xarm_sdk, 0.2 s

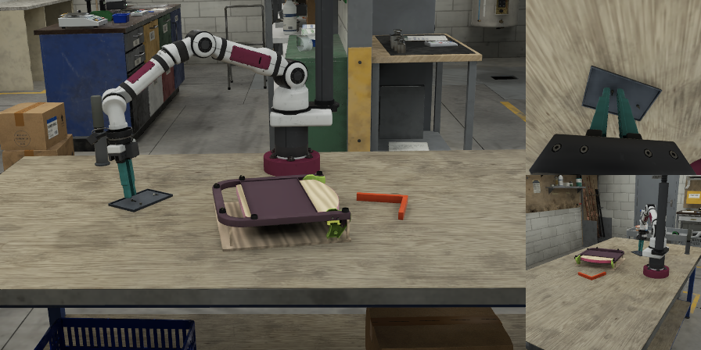R 288 -427 29, 3 9 -100, -95 32 1, 13. Camera 2108 45 635, -95 -6 -29, -5 100 -3
arm.set_servo_cartesian([287.9, -427.2, 28.8, 179.7, 5.4, -108.5])
arm.set_gripper_position(138)

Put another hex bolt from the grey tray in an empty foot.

arm.set_servo_cartesian([287.6, -427.5, 27.4, 180.0, 5.2, -108.2])
